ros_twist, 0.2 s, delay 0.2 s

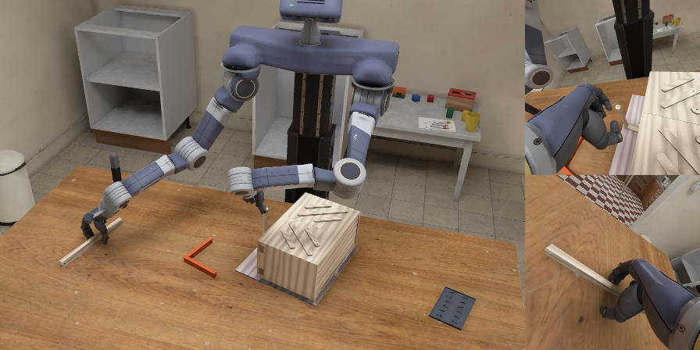R 421 -614 28, 0 0 -100, -27 -96 0, 53, tips 15 13 124, 24 81 125, 6 81 125, -10 40 66, -21 39 60. L 311 -63 203, -20 28 -94, 91 40 -7, 12, tips 17 -28 107, 17 -66 107, 7 -43 74, -10 -40 66, -21 -39 60. Base. Camera 1700 318 1230, -81 -23 -53, -28 96 2

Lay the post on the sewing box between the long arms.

right_twist: {linear: {x: 0.006, y: 0.022, z: 0.004}, angular: {x: 0.00, y: 0.00, z: 0.00}}
right_gripper: {position: 0.053}
right_thumb: {thumb_x: 0.000, thumb_y: 0.000, thumb_z: 0.000}
right_index: {index_x: 0.000, index_y: 0.000, index_z: 0.000}
right_middle: {middle_x: 0.000, middle_y: 0.000, middle_z: 0.000}
right_ring: {ring_x: 0.000, ring_y: 0.000, ring_z: 0.000}
right_little: {little_x: 0.000, little_y: 0.000, little_z: 0.000}
left_twist: {linear: {x: 0.000, y: 0.000, z: 0.000}, angular: {x: 0.00, y: 0.00, z: 0.00}}
left_gripper: {position: 0.012}
left_thumb: {thumb_x: 0.000, thumb_y: 0.000, thumb_z: 0.000}
left_index: {index_x: 0.000, index_y: 0.000, index_z: 0.000}
left_middle: {middle_x: 0.000, middle_y: 0.000, middle_z: 0.000}
left_ring: {ring_x: 0.000, ring_y: 0.000, ring_z: 0.000}
left_little: {little_x: 0.000, little_y: 0.000, little_z: 0.000}
cmd_vel: {linear: {x: 0.000, y: 0.000}, angular: {z: 0.00}}
